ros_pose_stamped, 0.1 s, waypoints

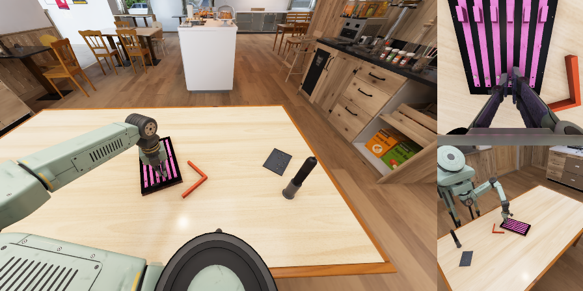R 606 228 47, 0 2 -100, 36 -93 -2, 6. Base. Head -2 45. Camera 237 -3 571, 71 -2 -71, -4 -100 0
pose: {position: {x: 0.6063, y: 0.2280, z: 0.0474}, orientation: {x: -0.983, y: -0.185, z: 0.000, w: 0.009}}
gripper: {position: 0.0059}
base: {forward: 0.0000, left: 0.0000, turn_left: 0.000}
head: {pan: -0.035, tilt: 0.787}

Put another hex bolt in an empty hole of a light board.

pose: {position: {x: 0.6063, y: 0.2280, z: 0.0454}, orientation: {x: -0.983, y: -0.185, z: 0.004, w: 0.014}}
gripper: {position: 0.0037}
base: {forward: 0.0000, left: 0.0002, turn_left: 0.000}
head: {pan: -0.039, tilt: 0.787}
